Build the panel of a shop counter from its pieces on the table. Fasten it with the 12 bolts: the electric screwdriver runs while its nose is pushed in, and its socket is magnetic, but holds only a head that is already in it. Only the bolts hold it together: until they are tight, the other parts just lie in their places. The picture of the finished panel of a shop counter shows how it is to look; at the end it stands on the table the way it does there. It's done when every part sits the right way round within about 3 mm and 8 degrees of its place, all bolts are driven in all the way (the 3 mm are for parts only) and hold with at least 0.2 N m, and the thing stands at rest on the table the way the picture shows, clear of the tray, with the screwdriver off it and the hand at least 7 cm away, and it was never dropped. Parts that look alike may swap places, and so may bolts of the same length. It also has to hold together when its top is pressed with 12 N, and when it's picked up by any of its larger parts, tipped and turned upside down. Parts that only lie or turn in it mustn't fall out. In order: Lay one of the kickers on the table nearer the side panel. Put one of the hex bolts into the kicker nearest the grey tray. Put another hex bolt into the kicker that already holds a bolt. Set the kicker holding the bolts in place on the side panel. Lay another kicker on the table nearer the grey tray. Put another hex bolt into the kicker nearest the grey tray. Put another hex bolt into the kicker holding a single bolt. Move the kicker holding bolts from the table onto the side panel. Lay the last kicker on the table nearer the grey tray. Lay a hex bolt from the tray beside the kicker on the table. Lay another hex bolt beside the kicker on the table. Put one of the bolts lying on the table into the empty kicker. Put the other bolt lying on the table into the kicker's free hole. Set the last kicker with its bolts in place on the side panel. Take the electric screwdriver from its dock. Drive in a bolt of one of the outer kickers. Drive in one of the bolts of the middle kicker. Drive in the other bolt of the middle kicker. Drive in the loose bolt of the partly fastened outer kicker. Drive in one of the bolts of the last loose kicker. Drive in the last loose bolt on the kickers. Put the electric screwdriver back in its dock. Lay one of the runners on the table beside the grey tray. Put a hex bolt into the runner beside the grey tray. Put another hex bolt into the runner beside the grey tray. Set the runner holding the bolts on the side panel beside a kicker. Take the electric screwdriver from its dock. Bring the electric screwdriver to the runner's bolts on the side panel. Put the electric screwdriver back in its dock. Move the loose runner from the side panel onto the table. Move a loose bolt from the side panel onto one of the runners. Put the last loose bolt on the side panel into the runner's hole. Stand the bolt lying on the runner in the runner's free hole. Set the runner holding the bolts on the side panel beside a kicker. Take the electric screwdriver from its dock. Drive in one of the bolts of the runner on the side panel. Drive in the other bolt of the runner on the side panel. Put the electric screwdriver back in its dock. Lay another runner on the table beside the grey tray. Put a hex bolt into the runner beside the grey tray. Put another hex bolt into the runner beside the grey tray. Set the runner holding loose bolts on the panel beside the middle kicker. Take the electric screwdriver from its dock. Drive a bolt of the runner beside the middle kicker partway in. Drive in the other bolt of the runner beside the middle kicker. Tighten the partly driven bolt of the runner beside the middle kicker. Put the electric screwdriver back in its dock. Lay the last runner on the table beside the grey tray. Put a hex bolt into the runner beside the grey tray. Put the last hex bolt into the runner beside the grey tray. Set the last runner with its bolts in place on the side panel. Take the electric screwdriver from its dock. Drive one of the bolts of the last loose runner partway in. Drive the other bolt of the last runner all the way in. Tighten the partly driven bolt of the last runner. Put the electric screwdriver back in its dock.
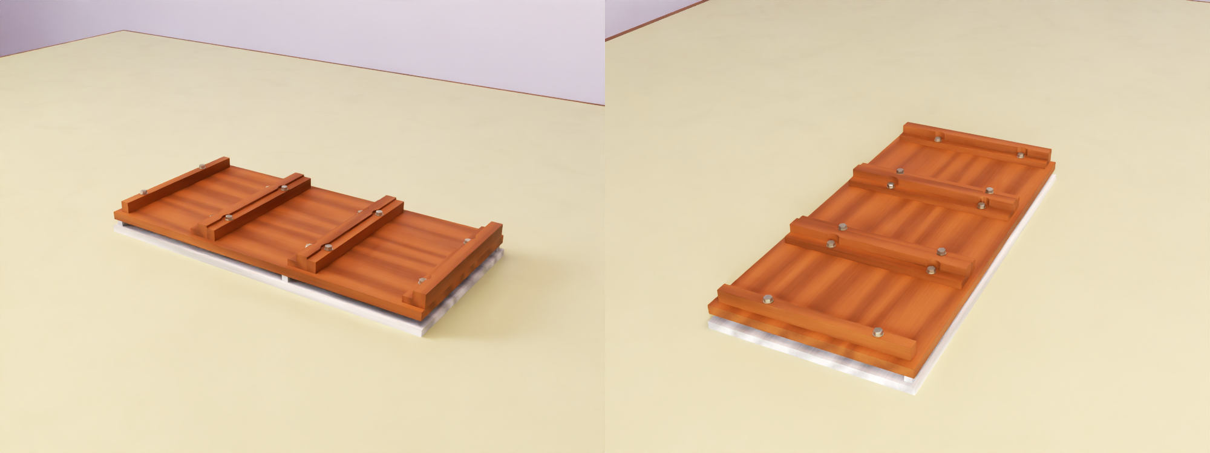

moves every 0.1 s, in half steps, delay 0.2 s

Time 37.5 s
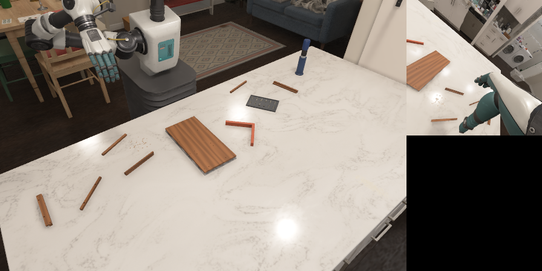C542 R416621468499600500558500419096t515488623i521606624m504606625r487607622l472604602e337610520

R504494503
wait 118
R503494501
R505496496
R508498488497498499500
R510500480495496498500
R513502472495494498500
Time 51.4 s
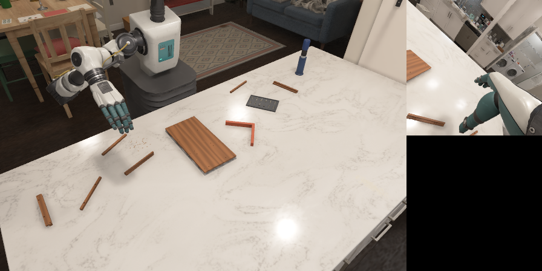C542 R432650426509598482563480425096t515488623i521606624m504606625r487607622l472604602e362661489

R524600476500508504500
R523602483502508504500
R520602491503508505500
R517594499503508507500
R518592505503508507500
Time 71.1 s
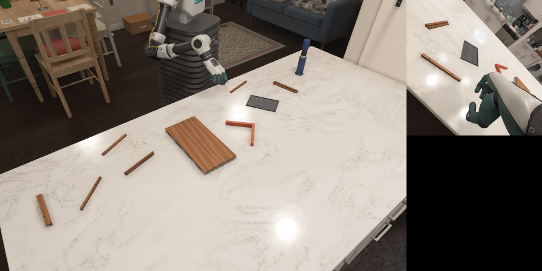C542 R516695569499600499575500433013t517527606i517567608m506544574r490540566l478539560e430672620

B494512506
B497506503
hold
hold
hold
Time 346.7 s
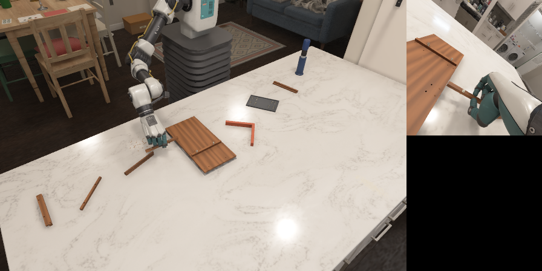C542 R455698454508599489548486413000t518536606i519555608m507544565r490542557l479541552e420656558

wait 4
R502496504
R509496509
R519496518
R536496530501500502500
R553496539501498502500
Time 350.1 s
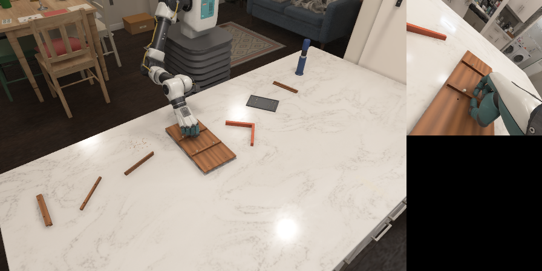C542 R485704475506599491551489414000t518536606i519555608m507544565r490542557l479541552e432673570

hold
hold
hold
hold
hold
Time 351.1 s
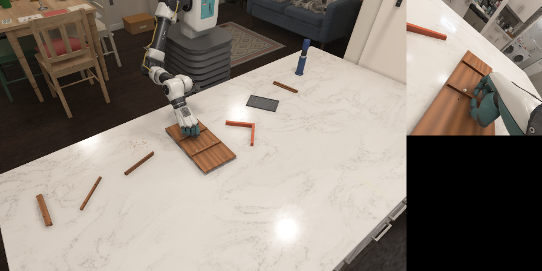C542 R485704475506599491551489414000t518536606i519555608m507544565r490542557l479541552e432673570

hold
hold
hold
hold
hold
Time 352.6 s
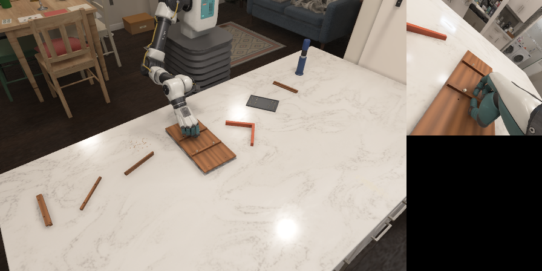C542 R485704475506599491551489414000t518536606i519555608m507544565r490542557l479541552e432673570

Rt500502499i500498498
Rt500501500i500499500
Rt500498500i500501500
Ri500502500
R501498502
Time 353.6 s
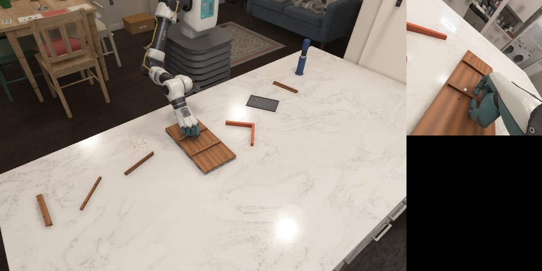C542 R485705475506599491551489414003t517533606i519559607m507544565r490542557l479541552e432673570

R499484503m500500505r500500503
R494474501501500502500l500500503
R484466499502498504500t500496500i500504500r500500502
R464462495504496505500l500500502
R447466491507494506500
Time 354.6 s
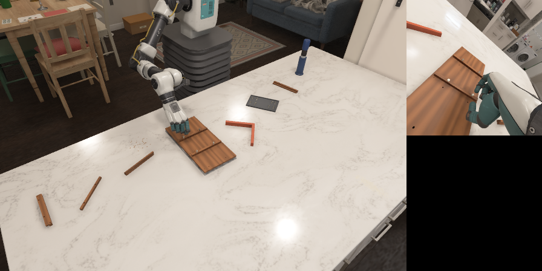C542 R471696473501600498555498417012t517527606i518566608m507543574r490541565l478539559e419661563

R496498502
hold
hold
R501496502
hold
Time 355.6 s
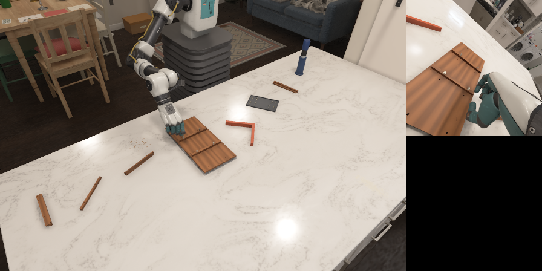C542 R469696472499600500556501417012t518527606i518566608m507543574r490540566l478539560e419660562

hold
hold
hold
hold
hold
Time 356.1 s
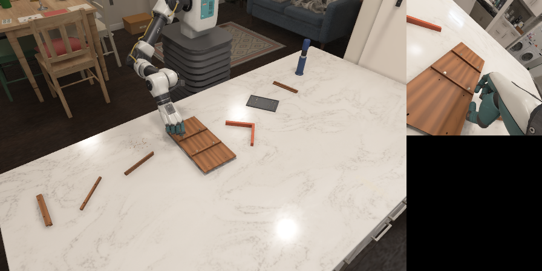C542 R469696472499600500556501417012t518527606i518566608m507543574r490540566l478539560e419660562

hold
hold
hold
hold
hold
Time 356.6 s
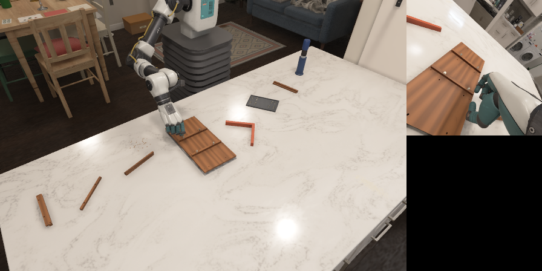C542 R469696472500600500556501417012t518527606i518566608m507543574r490540566l478539560e419660562

hold
hold
hold
hold
hold
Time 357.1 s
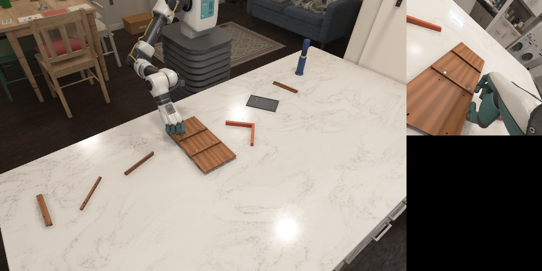C542 R469696472500600500556501417012t518527606i518566608m507543574r490540566l478539560e419660562

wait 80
R503496501500496500500
R504494500500488500500
R507492501498480501500
R507492501498474501500
R508490498500468500500
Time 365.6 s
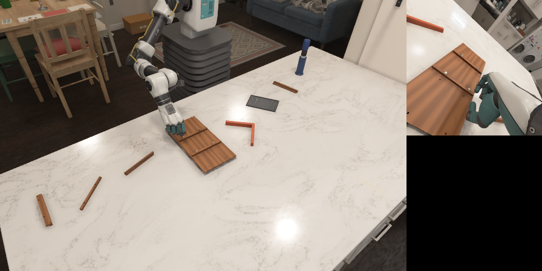C542 R470696472499600500562500421012t517527606i518566608m507543574r490540566l478539560e420659561

R510488498500464500500
R512488497500462500500
R512490497500462500500
R512488497500462500500
R513488499500462500500
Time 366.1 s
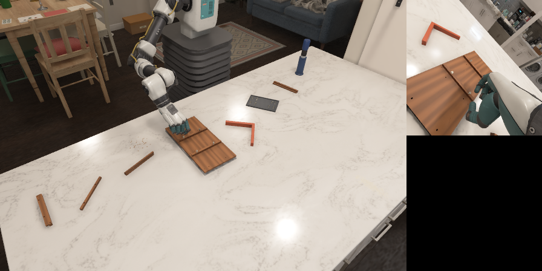C542 R472694470499600500584501446012t517527606i518566608m507543574r490540566l478539560e424657557

R511488499500462500500
R511488499500464500500
R511488499500468500500
R511488499500474500500
R507490501500480500500
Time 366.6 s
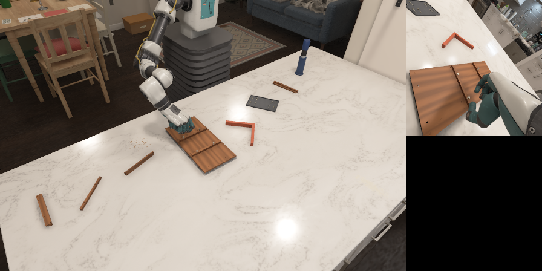C542 R475693469499600500596501471012t517527606i518566608m507543574r490540566l478539560e432655550

R504494503500488500500
hold
hold
hold
hold
hold
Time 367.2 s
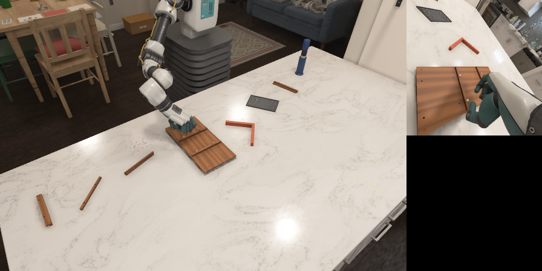C542 R476692469499600500598501480012t517527606i518566608m507543574r490540566l478539560e436653548

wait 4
B500497500
B501491500
B501485500
R497498499 B501480500
B501475500
B502469500
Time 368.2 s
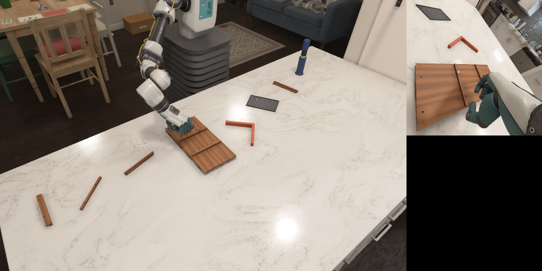C542 R470692465499600500598501480012t517527606i518566608m507543574r490540566l478539560e432653544

B502465500
B502461500
B503457499
B503453499
B503450500
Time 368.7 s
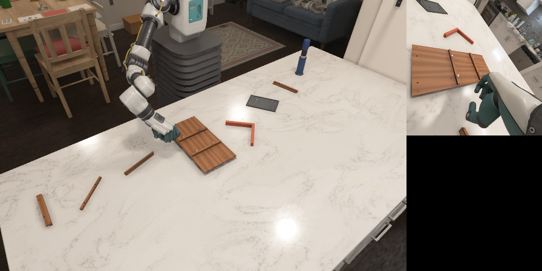C542 R457692453499600500598501480012t517527606i518566608m507543574r490540566l478539560e417653532

B503447500
B503444500
B503443499
B504442500
B504440500
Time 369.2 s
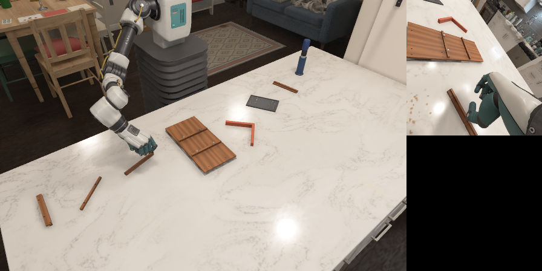C542 R435692435499600500598501480012t517527606i518566608m507543574r490540566l478539560e396653514

B504441500
B503441499
B503443499
B503443500
B503446500
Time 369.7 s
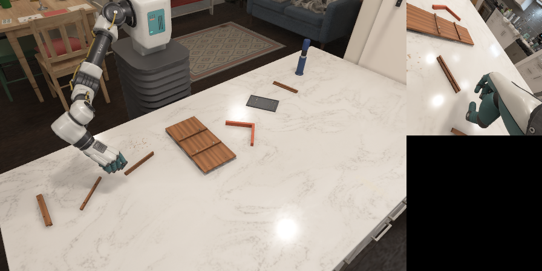C542 R411692415499600500598501480012t517527606i518566608m507543574r490540566l478539560e372653494

B503448500
B503451499
B503455499
B503459500
B502463500
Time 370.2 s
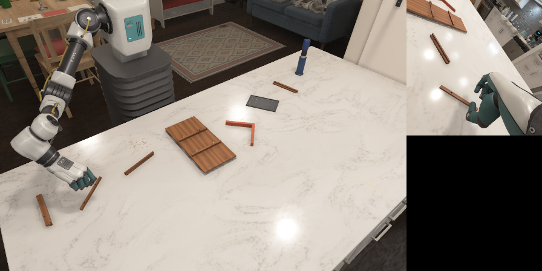C542 R391692397499600500598501480012t517527606i518566608m507543574r490540566l478539560e351653477

B502467500
B502473500
B502478500
B501483500
B500488500
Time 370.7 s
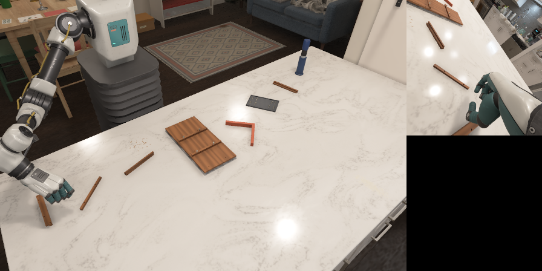C542 R378692387499600500598501480012t517527606i518566608m507543574r490540566l478539560e339653466

hold
hold
hold
hold
hold
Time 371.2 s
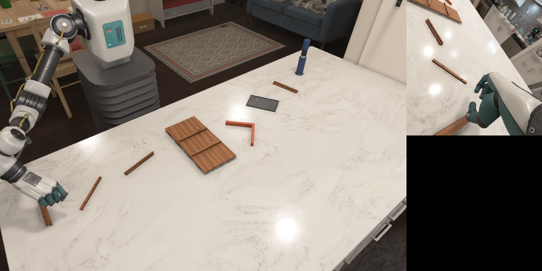C542 R376692385499600500598501480012t517527606i518566608m507543574r490540566l478539560e337654464

hold
hold
hold
hold
hold
hold
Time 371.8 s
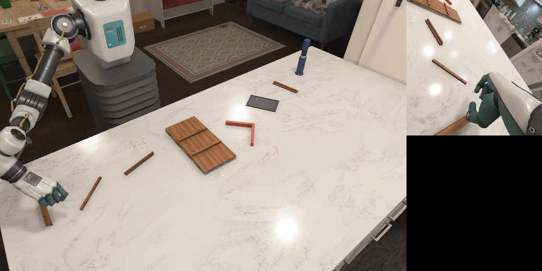C542 R376692385499600500598501480012t517527606i518566608m507543574r490540566l478539560e337653464

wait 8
R501500502
R501508502
R501518502
R500526500
R500526500
R500522500
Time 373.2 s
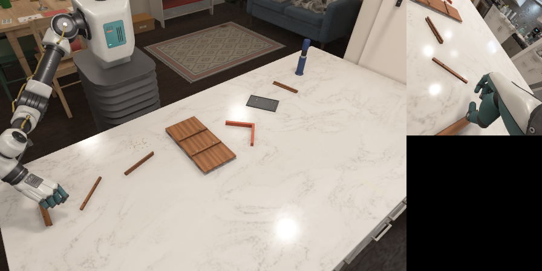C542 R376696384499600500598501480012t517527606i518566608m507543574r490540566l478539560e338654464

R499512503
hold
hold
hold
hold
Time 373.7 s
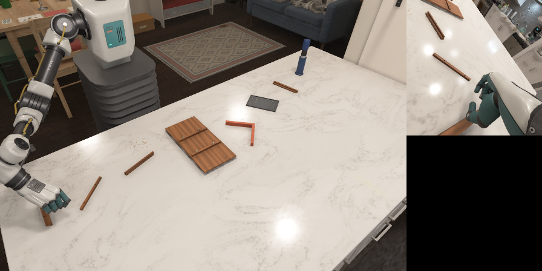C542 R376700384499600500598501480012t517527606i518566608m507543574r490540566l478539560e339655464

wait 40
R502496504t500503500i500498500
R509500509499500498500i500498499m500500499r500500499l501500499
R518502520t500504499i500496499m500500497r500500497l501500497
R531506534500502496500
R545508545499504494500t500502499m500500497r500500497l501500497
R558514559498506492500t500502500i500498500m500500497r500500497l500500498
R563516565498506492500m500500497r500500497l500500498
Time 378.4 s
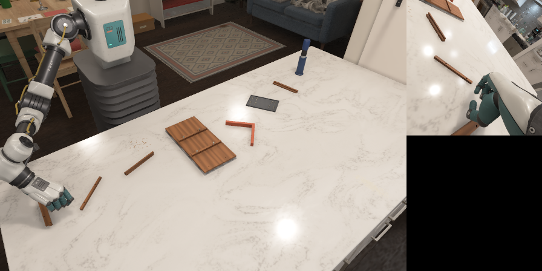C542 R380701388501600500598499479006t518531605i518562607m507543571r490540563l479539557e336659469

R561518560498506492500t500502500i500498500m500500497r500500497l500500498
R553520548499504494500t500498501i500501501m499500506r500499503l500499503
R539518532500502496500r500500504
R526518523
R512514512499502498500r500500502
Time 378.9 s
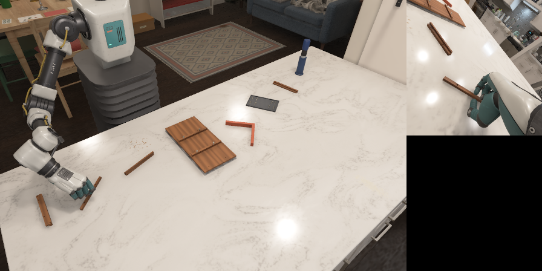C542 R394706401507600498596493475004t517533606i518561607m506543571r491539562l479538556e335668478

R503510507r500500502l500501501
R502506504
R501502502l500501501
Rr500501501
hold
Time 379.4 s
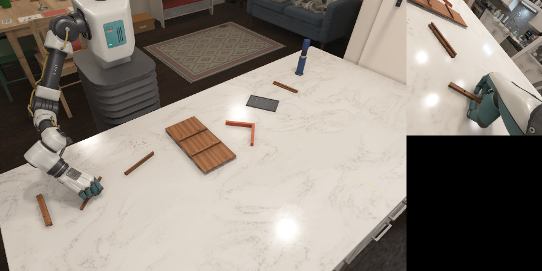C542 R397710403508600498596492474006t517531606i518562608m506543574r490539565l479539559e336670480

Rt500505500i500495500
hold
Ri500495500
Ri501495500
Ri501495500
Rt500497500i500499499
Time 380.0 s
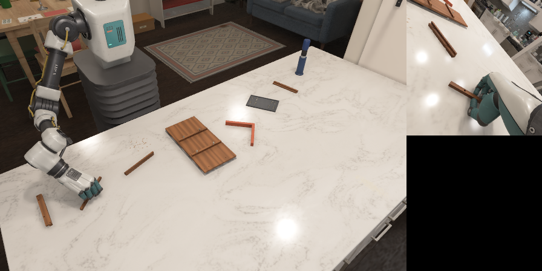C542 R397710403508600498596492474000t518536606i518558608m506543574r491540566l479539559e336670480

Rt500500499i500498498m500500499r500500499
Rt500502499i500498498m501500497r500500497l500500497
Rl501500497
R501496502t501503499i501497499m500500497r500500497
Rt501503499m500500497r500500497l501501498
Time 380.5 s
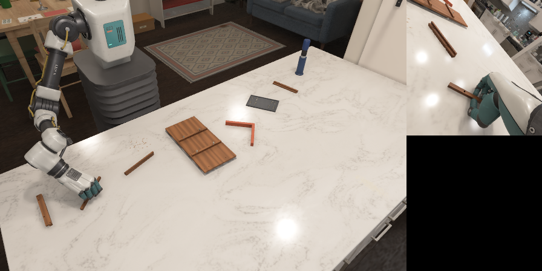C542 R397710403508600498596492474000t517535606i519555607m506543572r491540564l479539558e336670480

Rm500500497l500500498
Rt500504499i500497499m500500497r499500497l500500498
Rm500500497r499500497l500500498
Rm500500497
Rr500501498l500501499
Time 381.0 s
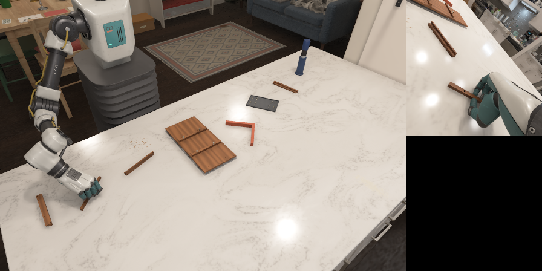C542 R397710403508600498596492474000t518536606i519555608m507543567r490540560l479540554e336670480

Ri501496498m500501498l500501499
hold
Rr500502499
hold
R501496502
hold
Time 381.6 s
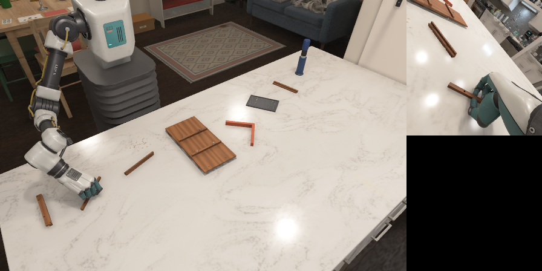C542 R397710403508600498596492474000t518536606i519555608m507544564r490542557l478541552e336670480

R501494502
R501488502
R502480504
R502474504
R499470503
R499468503
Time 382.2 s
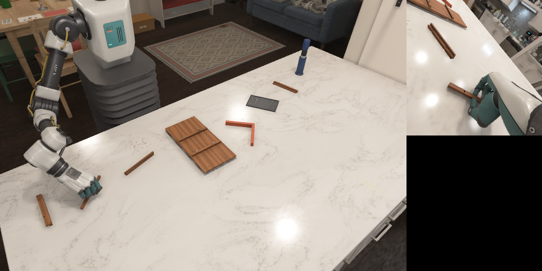C542 R397707403508600498596492474000t518536606i519555608m507544564r490543557l478541552e335669479

R499474503
R501484502t501504498
R501492502
hold
hold
